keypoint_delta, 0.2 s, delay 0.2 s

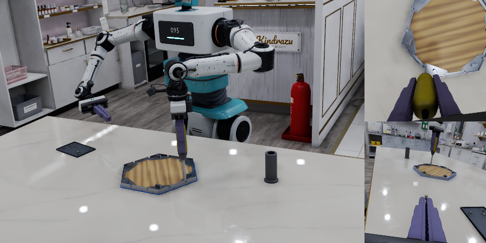R -380 641 1912, 57 24 -79, -81 0 -58, 2. L -43 583 1388, 1 100 -1, -1 1 100, 34. Base. Camera 721, -2 34 94, 100 7 0

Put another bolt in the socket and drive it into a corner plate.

R500500499496501498504501504 L501496499498500492498500512 B500500500
